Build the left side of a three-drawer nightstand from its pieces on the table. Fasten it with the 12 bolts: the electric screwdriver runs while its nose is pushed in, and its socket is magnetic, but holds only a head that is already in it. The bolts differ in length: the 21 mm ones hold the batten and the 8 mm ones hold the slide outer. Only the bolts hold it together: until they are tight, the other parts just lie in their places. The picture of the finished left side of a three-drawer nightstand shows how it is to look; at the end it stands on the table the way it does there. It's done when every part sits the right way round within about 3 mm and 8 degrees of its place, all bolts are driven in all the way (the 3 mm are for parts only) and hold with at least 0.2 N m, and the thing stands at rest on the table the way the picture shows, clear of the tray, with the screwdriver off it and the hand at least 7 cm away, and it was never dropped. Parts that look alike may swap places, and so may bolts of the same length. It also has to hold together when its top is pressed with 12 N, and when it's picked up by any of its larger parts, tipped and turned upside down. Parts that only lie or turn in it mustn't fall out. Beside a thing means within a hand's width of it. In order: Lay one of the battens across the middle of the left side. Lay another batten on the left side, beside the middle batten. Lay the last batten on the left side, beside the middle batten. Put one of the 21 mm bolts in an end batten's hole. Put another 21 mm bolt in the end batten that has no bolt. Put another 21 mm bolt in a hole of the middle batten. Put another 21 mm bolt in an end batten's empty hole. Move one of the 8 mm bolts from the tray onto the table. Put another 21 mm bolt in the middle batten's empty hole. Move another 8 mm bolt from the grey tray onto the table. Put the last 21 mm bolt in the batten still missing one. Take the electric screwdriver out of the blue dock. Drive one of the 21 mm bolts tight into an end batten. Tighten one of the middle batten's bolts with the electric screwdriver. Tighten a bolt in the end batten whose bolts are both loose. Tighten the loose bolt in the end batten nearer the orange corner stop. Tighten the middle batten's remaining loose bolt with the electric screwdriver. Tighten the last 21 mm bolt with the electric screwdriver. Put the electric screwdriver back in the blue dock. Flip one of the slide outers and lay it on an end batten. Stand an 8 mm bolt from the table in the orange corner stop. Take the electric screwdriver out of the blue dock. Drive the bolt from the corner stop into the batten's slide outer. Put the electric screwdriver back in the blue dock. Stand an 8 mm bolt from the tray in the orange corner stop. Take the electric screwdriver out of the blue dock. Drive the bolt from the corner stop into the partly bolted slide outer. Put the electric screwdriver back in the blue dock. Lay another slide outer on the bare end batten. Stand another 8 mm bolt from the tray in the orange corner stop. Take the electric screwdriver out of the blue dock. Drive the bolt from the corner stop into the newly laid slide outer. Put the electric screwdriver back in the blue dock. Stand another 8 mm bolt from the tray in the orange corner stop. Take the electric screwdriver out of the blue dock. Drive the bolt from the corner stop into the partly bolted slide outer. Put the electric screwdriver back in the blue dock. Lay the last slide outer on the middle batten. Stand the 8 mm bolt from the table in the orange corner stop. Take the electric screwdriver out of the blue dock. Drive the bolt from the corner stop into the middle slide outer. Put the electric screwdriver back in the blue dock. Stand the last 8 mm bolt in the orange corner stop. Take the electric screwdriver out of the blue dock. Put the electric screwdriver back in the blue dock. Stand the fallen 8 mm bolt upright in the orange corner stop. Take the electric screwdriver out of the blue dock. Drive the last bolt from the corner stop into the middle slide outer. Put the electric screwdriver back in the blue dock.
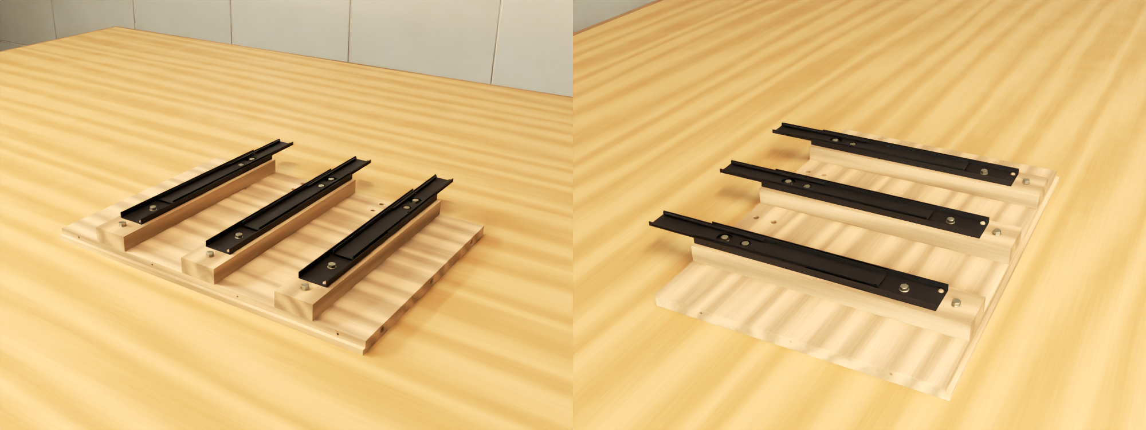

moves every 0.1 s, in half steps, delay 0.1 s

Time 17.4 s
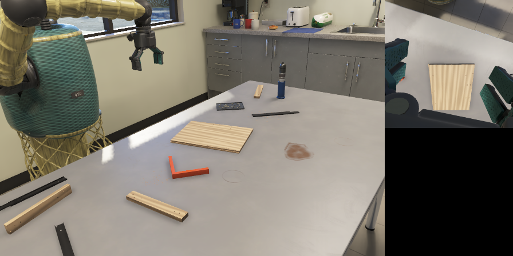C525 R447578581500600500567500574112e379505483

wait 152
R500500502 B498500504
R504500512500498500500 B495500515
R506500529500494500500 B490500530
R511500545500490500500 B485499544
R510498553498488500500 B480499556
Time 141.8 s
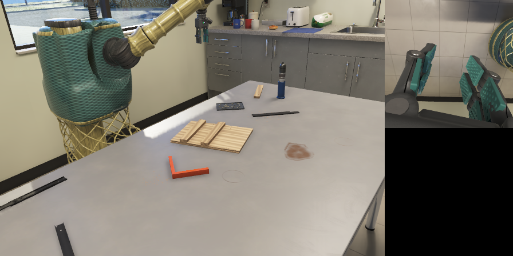C525 R521587801499600499416499445050e526508685

B557500500
R498498500 B553500500
B548500499
R498498498 B542500499
B534500500
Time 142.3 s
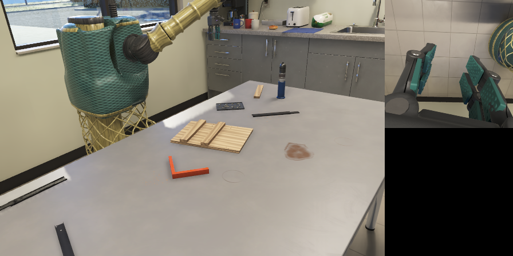C525 R542587821499600499416499445050e546508704

B527500500
R496496499 B520500500
B512500500
B505500500
R499496496 B501500495
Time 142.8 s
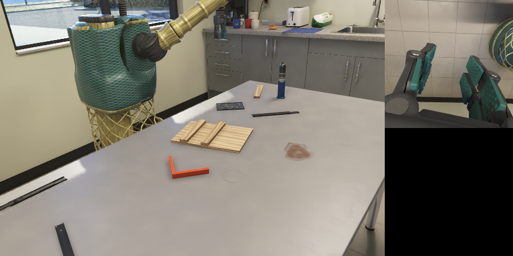C525 R551587829499600499416499445050e552508710

R506498487500502500500 B499500487
R518500471500504500500 B499500478
R526500458502506500500 B500500468
R530498453502508500500 B500500459
R527498452500508500500e509508452 B499500451
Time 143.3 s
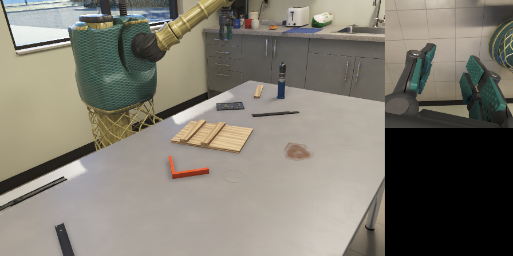C525 R564587808499600500410499456050e552509686

R519498453500508500500 B499500444
R516498455500508500500 B500500437
R514498458498506500500 B500500431
R511500462498506500500 B500500427
R504498469 B500500424
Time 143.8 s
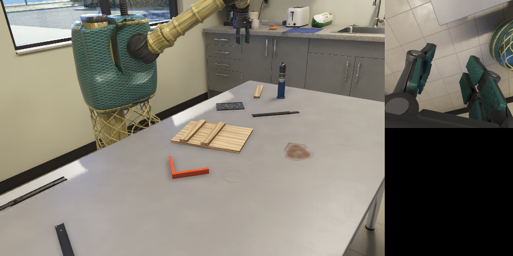C525 R584587752499600500401499485050e538510636

R501498476500504500500 B500500421
R499498482 B500500420
R501498490 B500500421
B500500422
R499500506 B501500424
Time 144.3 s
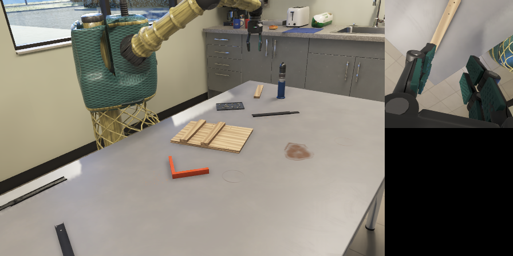C525 R586587687499600501402499518050e506511593

R499500510 B501500427
R502500516500498500500 B500500432
R505498523500496500500 B500500437
R509498531 B500500444
R513500536498496500500e524500523 B500500452
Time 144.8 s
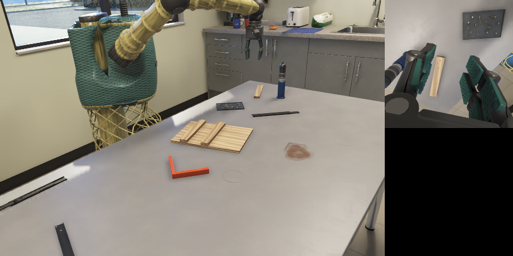C525 R574587641499600501409499541050e475510571

R516500540498492500500 B500500459
R518500544500492500500 B500500468
R521500547500492498500 B500500477
R524500551500492498500 B500500487
R524498553500492500500
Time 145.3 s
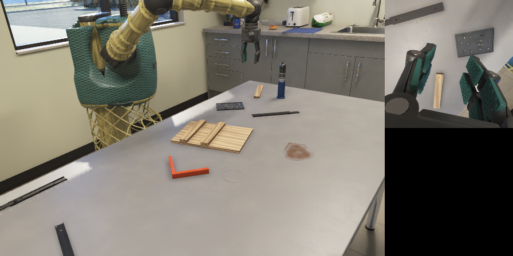C525 R569587630499600500412499547050e467509570

R523498547500494500500
R515500536500494500500
R507500519
R503500510
hold
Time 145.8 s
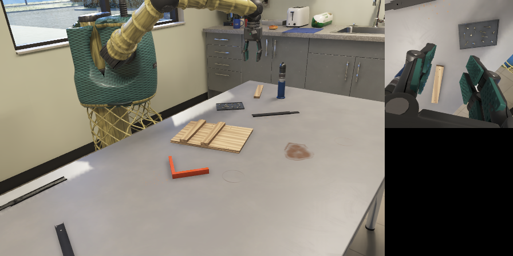C525 R573587638499600500409499542050e473508575

hold
hold
hold
hold
hold
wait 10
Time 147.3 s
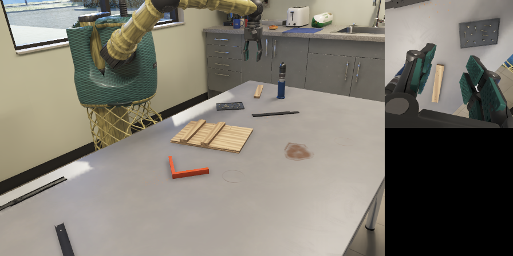C525 R573587639499600501409499542050e473508575

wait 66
R501498504
R503494510
R509492519500498500500
R515494532500496500500
R521498545500496500500
R524506557500496498500
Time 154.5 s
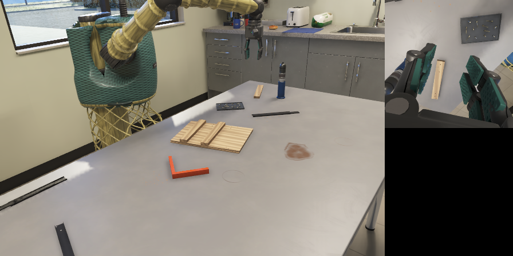C525 R576586646499600501409499540050e477508580

R528518567500496498500
R531534572500494498500
R531550572500494498505
R530566566500496500500
R526576557500496500500e550538539
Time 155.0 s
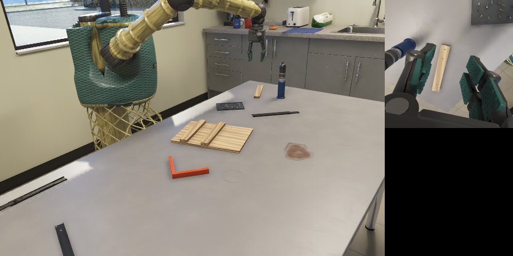C525 R584597665499600500407499536055e491511594

R521586547500496498497
R516592538500496498500
R511598531
R508600525
R505596520502498498500
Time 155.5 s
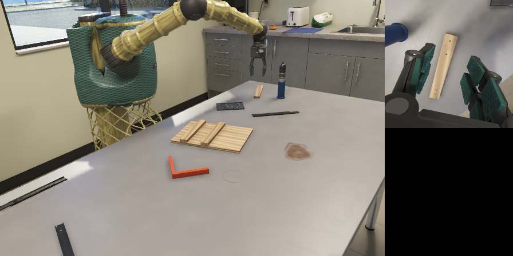C525 R588623675500600500406500534052e502523602

R502584514
R499566506e518536501
R498546502
R498534500
R498522500
